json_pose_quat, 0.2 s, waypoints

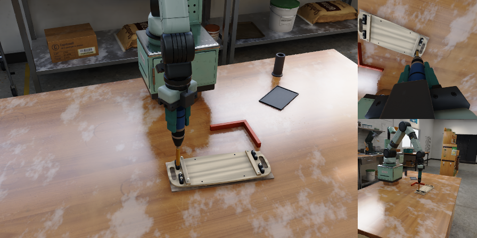R 422 -126 944, 2 1 -100, 41 -91 0, 36. Camera 1178 -361 1541, -77 24 -59, 30 95 0
{"arm": {"position": [0.422, -0.126, 0.944], "rotation": [0.001, -0.977, -0.211, -0.008], "gripper": 0.036}}

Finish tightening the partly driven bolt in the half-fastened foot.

{"arm": {"rotation": [0.005, -0.957, -0.291, -0.010], "gripper": 0.027}}
